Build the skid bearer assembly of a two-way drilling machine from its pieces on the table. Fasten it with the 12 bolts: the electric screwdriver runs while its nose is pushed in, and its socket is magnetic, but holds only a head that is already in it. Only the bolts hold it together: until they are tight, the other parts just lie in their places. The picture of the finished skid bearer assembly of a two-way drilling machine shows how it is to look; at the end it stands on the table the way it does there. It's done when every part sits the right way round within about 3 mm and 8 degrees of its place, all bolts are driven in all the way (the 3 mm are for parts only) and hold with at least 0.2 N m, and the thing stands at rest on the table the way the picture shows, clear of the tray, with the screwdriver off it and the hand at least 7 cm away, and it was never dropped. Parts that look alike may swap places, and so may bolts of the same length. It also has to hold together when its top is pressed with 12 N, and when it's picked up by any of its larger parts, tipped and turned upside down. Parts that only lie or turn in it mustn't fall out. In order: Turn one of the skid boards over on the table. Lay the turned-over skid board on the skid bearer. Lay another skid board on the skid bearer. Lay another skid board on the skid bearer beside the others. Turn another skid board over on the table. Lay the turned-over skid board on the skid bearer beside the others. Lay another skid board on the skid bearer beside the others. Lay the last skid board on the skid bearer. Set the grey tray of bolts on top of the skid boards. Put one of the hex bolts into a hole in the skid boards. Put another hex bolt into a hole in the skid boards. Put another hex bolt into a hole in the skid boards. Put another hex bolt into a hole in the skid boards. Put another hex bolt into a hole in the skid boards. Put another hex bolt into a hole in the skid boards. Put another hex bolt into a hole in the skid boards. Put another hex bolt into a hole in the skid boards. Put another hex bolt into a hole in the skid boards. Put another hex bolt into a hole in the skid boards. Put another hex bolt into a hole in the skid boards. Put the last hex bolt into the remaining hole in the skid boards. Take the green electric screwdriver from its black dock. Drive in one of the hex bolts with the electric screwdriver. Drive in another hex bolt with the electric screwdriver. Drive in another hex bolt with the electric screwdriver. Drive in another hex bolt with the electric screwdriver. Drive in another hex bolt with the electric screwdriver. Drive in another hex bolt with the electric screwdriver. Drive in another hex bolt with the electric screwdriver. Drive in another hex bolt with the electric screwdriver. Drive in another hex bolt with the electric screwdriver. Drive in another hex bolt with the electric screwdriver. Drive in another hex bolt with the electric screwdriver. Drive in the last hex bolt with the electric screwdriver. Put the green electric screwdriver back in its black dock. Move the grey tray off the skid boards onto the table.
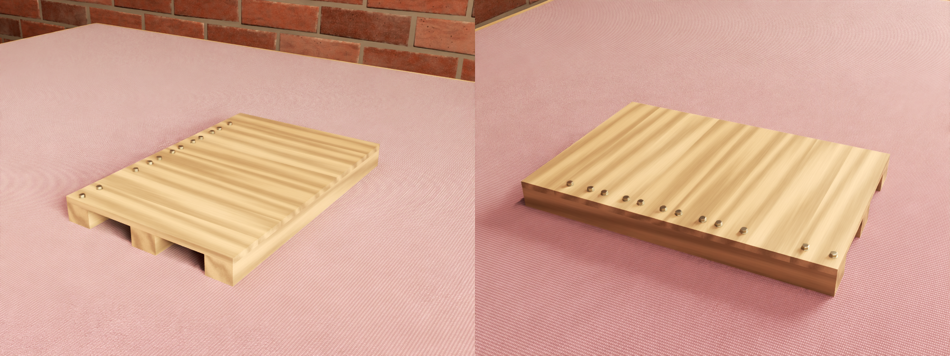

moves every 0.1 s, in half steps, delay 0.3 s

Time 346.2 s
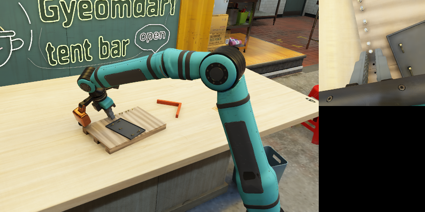C528 R457673539531590531569500428014

hold
hold
hold
hold
hold
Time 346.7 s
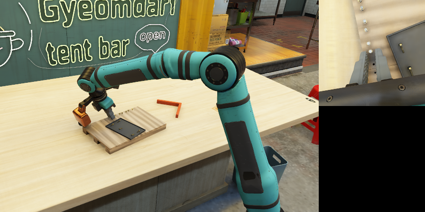C528 R457673539531590531569500428014

hold
hold
hold
hold
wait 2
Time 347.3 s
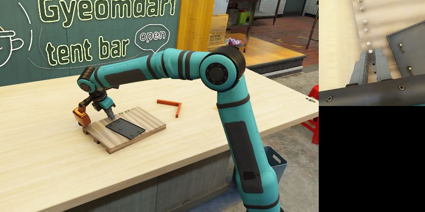C528 R457673539531590531569500428014

hold
hold
hold
hold
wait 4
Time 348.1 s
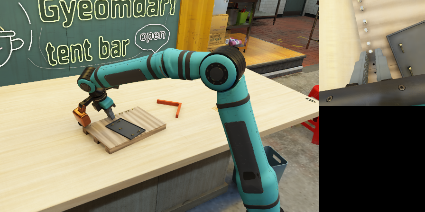C528 R457673539531590531569500428014

hold
hold
hold
hold
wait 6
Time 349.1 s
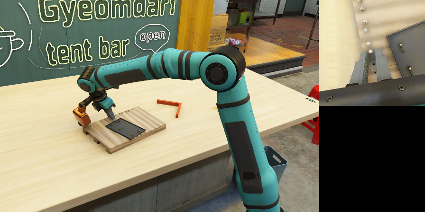C528 R457673539531590531569500428014

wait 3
R502496499
R502492499
R502484499
R500472500
R501464498499506504500
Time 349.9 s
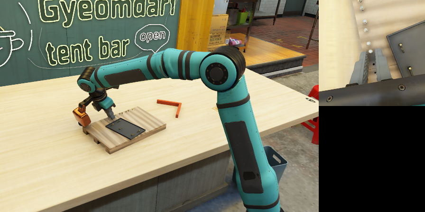C528 R457673539531590531569500428014

R503460497496516507500
R509464492492532512500
R512470487488548519500
R514476481486564527500
